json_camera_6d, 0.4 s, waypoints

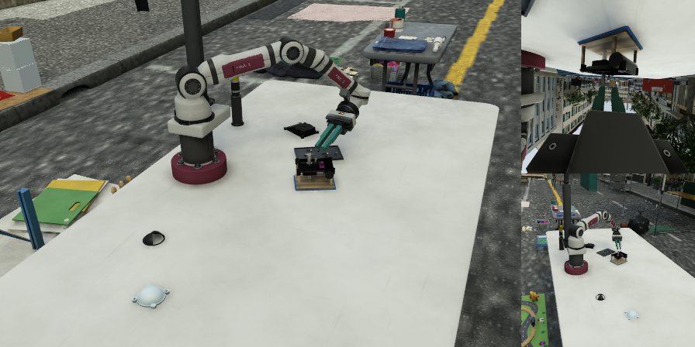R 179 -81 1558, -54 68 -50, 80 24 -55, 11. Camera 1535, -4 -88 -47
{"arm": {"position": [0.179, -0.081, 1.558], "rotation": [0.252, 0.696, 0.672, 0.802, 0.238, -0.548], "gripper": 0.011}}

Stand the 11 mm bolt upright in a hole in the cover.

{"arm": {"position": [0.194, -0.085, 1.610], "rotation": [0.485, 0.410, 0.773, 0.784, 0.189, -0.592], "gripper": 0.011}}
